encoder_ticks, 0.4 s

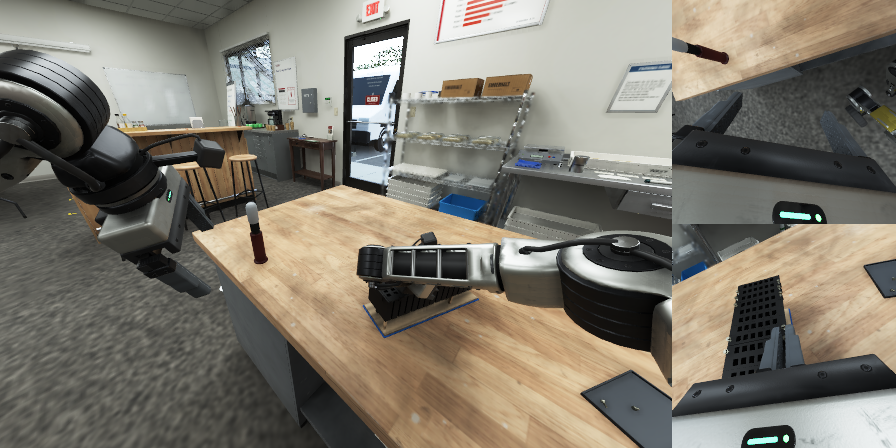R joints 93 -1 -117 67 -129 102 125, 586 -113 125, 53 -71 -46, -80 -60 0, 6. L joints 97 76 -59 134 -83 103 -2, 347 281 289, 42 0 -91, -78 -51 -36, 108. Torso joints 333. Base. Camera 129 22 476, 87 22 -45, 24 -97 0
3103,2031,717,2815,575,3209,3468,6,3151,2914,1382,3574,1102,3217,2030,108,333,0,0,2048

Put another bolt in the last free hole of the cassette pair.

3103,2036,716,2820,575,3208,3470,0,3151,2914,1382,3574,1102,3218,2031,108,333,0,0,2048
